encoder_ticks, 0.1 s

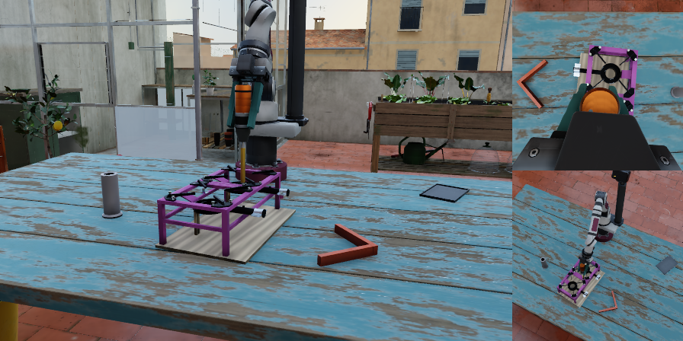R joints -13 18 100 -26 44 17, 478 77 245, 44 -5 -90, -11 -99 0, 35. Camera 1343 339 364, -94 -25 -24, -26 97 1
1895,2250,3186,1756,2553,2245,35

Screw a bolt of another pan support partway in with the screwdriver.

1900,2246,3172,1759,2570,2228,0
